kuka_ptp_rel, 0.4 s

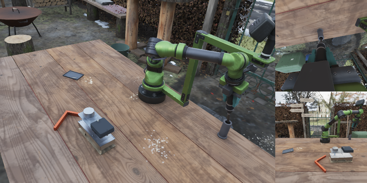R joints -36 52 87 80 -64 102 85, -18 449 244, -37 0 -93, 0 -100 1, 33. Camera 760 763 756, -53 -63 -56, -79 60 7

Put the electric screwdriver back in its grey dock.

PTP_REL {A1 -0.65, A2 1.67, A3 -0.58, A4 3.42, A5 -0.81, A6 -4.11, A7 3.92}
GRIP(0.9)
